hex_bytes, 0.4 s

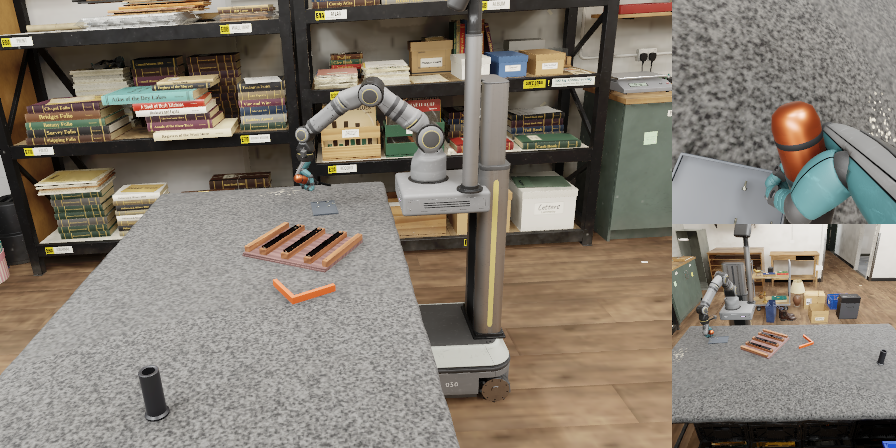R -138 671 2112, 49 83 -27, -77 55 31, 0, tips 12 27 101, 17 34 102, 4 36 101. Base. Camera 743, -2 36 93, 100 6 0

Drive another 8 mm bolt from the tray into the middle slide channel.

7BE75886582D5FD4FCFFF800800800800800800800800800800800800
